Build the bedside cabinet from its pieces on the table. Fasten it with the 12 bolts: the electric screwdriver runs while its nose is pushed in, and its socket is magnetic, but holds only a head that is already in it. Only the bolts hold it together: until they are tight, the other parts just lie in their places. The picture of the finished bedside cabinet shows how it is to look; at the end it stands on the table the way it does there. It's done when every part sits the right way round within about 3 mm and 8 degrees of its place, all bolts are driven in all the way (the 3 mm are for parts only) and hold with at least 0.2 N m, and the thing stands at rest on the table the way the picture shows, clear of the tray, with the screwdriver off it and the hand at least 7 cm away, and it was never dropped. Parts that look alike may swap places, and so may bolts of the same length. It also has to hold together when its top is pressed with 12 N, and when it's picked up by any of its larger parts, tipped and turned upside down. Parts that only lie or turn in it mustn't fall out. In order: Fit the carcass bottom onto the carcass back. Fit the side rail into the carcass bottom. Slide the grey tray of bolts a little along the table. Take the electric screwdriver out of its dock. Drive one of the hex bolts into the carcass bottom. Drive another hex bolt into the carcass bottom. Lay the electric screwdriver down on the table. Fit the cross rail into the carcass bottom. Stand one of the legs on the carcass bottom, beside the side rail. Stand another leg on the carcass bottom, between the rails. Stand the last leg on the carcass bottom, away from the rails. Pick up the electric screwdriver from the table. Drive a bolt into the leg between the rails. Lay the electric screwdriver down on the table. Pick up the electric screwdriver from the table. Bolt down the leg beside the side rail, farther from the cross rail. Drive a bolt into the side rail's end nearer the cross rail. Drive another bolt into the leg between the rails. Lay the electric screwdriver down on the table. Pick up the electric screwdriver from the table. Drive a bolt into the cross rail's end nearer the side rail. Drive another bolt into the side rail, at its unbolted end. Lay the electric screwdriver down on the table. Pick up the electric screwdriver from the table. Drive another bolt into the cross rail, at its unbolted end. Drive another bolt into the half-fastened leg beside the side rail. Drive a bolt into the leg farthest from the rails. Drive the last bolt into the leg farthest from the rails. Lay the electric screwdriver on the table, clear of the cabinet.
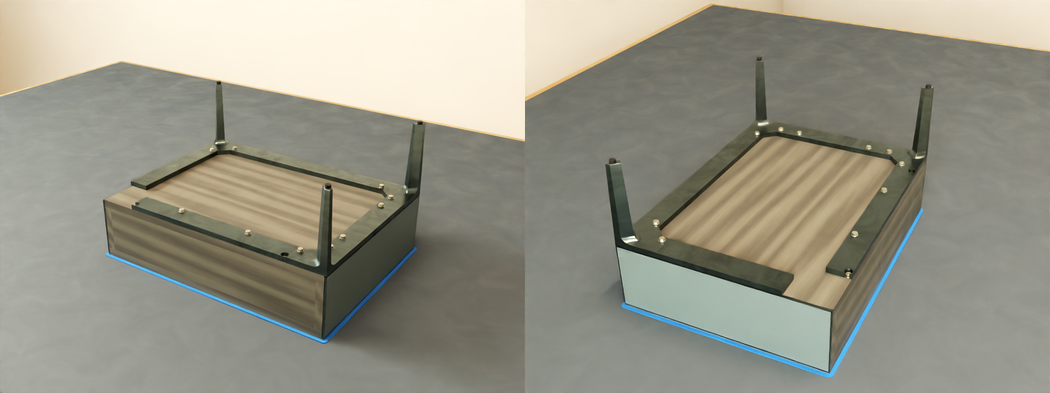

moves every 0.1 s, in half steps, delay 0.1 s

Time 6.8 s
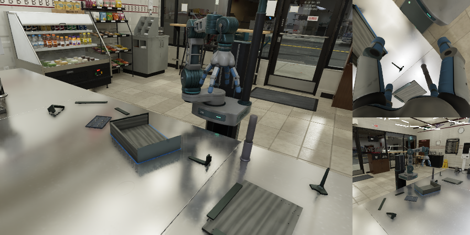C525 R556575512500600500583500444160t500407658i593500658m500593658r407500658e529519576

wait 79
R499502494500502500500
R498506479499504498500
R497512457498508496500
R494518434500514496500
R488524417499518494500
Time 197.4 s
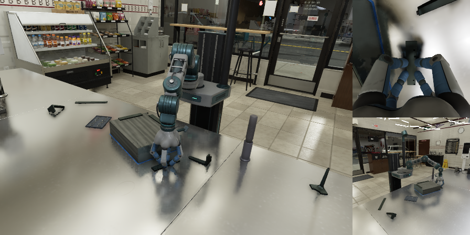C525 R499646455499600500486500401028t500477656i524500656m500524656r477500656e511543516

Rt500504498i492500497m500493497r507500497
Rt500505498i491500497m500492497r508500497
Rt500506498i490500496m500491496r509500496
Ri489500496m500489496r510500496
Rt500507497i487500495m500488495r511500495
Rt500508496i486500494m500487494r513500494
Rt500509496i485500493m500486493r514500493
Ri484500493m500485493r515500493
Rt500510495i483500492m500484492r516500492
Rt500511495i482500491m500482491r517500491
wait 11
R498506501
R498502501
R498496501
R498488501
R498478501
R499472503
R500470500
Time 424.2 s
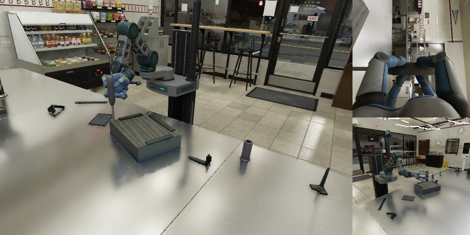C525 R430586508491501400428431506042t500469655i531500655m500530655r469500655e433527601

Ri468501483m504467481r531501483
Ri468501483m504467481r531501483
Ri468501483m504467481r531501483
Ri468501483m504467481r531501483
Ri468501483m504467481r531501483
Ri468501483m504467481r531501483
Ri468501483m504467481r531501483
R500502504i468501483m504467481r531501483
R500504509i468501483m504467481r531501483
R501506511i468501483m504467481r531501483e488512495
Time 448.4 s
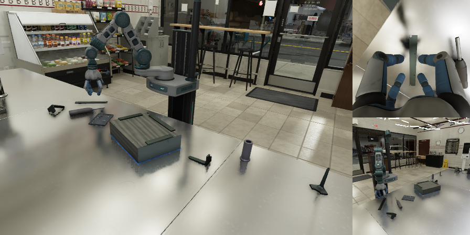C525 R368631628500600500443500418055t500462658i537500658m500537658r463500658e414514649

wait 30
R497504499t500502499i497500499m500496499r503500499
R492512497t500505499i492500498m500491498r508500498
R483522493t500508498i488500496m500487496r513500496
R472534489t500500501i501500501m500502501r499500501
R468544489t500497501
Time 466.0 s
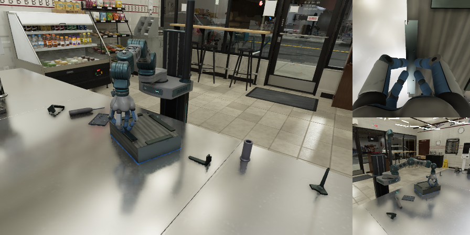C525 R448624488500600500599500487027t500477657i523500656m500523656r477500657e453545558

R504506503501500502500
hold
hold
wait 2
R500500500
hold
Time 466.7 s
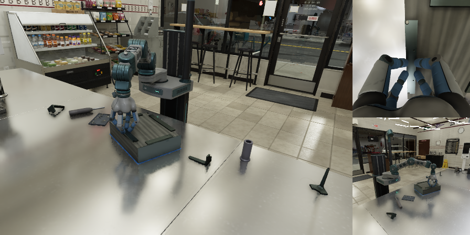C525 R449625488499600500599501487027t500477657i523500656m500523656r477500657e454545558

hold
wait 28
R498500501
R498502501
R498504501
R498504501
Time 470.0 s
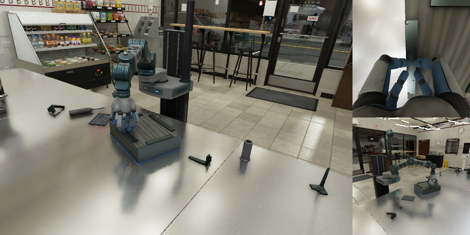C525 R449625488500600500599500487027t500477657i523500656m500523656r477500657e454545558

R498504501
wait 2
R500506500
R499506503
R499504503
Rt500512494
R499504503
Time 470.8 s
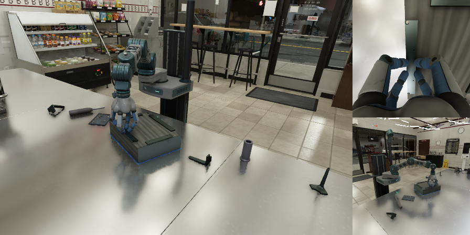C525 R448626488500600500599500487027t500477657i523500656m500523656r477500656e453545559

R498504501
hold
R499502498
hold
R501502497500500500500
R502502499
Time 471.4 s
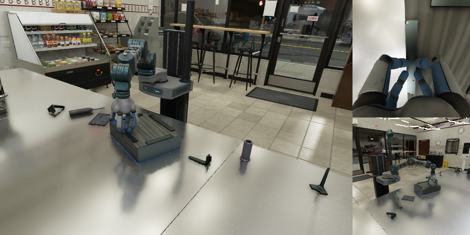C525 R448626488500600500599500486027t500477656i523500656m500523656r477500657e453546558

R504502500
hold
R504502503
hold
R502502504
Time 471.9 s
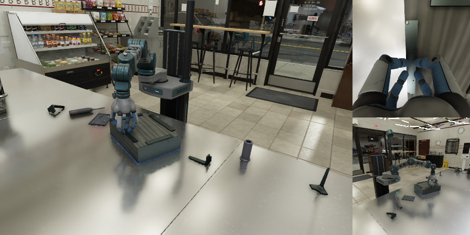C525 R448626488500600500599500486027t500477656i523500656m500523656r477500657e453545558

hold
R499502503
R498502501
R499502498
R501502497
R504502498
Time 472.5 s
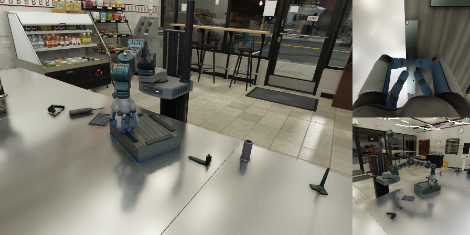C525 R448626488500600500599500486027t500477656i523500656m500523656r477500657e453546558

R504502500500498500500
hold
R503502501500502500500
hold
R503502501500500500500
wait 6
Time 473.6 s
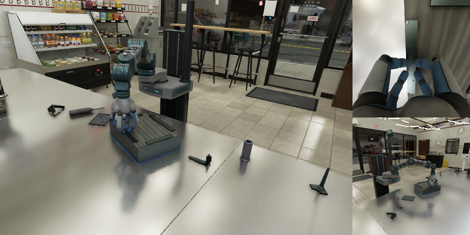C525 R448626488500600500599500486027t500477656i523500656m500523656r477500657e453545558

Rt500511495i483500492m500483492r517500492
Rt500505498i491500496m500491496r509500496
Rt500497500i502500500m500502500r498500500
Rt500494501i506500501m500506501r494500501
Rt500493501i507500501m500507501r493500501
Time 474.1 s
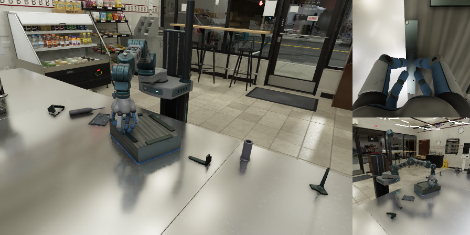C525 R449626488500600500599500486031t500474657i524500656m500524656r475500656e453545558

Rt500494501i507500501m500507501r493500501
R500498500t500487501i512500501m500512501r485500501
R498492501t500480500i515500500m500516500r478500500
R497482499t500487500m500513500r484500500
R496468502t500496500r494500500
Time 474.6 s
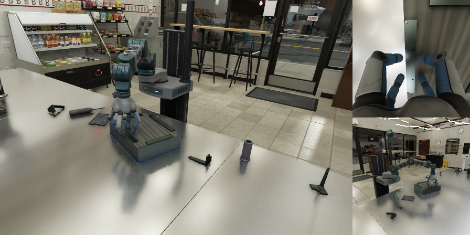C525 R449625488500600500599500486065t500456658i540500658m500540658r456500658e454545559

R498460501i503500500r501500500
R501458502r503500500
R502462499
R502472499
R502482499
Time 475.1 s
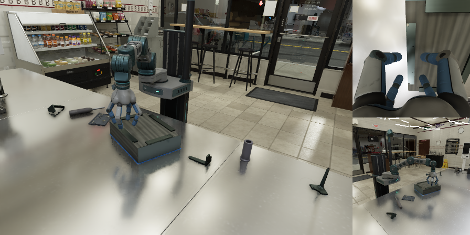C525 R449615488500600500599500486070t500455658i544500658m500545658r455500658e454542560

hold
hold
hold
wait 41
R492500502500504500500
R482500504500510500500t500505500i496500500m500496500r504500500
